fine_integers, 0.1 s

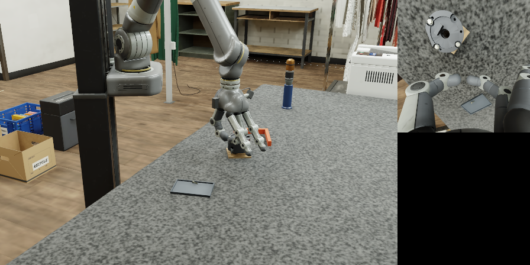R 377 -398 842, 0 0 -100, 55 -83 0, 10, tips 0 -18 158, 30 123 158, 0 16 160, -30 125 157. Base. Camera 195 -1605 1339, 7 93 -36, 100 -7 0
37705,-39756,84208,30053,9039,11,1042,0,-1789,15808,3034,12343,15820,0,1583,15996,-3034,12500,15652,0,0,0

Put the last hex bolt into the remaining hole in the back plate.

34869,-42857,83461,30976,4389,36,1034,0,-1784,15814,3034,12488,15700,0,1546,16026,-3034,12537,15620,0,-2,1
